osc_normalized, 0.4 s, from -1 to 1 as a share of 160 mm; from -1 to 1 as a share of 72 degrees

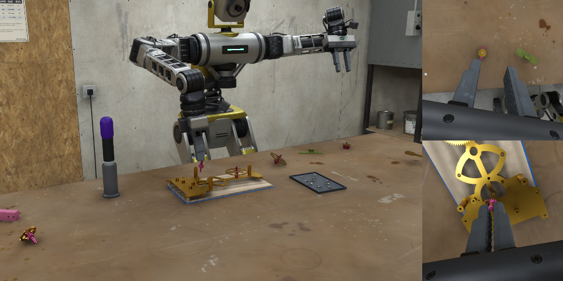R 553 -385 101, 3 11 -99, 97 -24 0, 5. L 398 288 296, 41 -11 -91, -26 -96 0, 30. Base. Camera 1587 -911 450, -85 46 -25, 48 88 -1

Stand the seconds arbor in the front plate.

[0.003, -0.002, -0.145, -0.006, 0.003, 0.000, 0.99, 0.000, 0.000, 0.000, 0.000, 0.000, 0.000, 0.46, 0.000, 0.000, 0.000]
